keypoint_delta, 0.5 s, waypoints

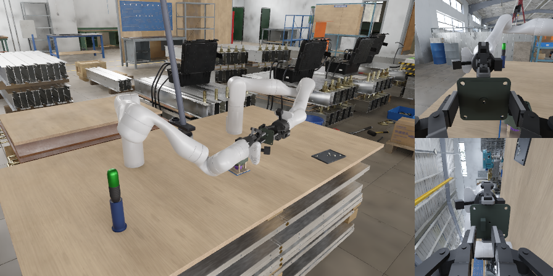R 232 474 1147, 62 0 79, 0 100 0, 22. L 273 480 1199, -62 0 -78, -78 0 62, 68. Camera 645, 0 38 92, 100 -1 0

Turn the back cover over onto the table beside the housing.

R515498518500502501499502501 L500500500508500494492500506
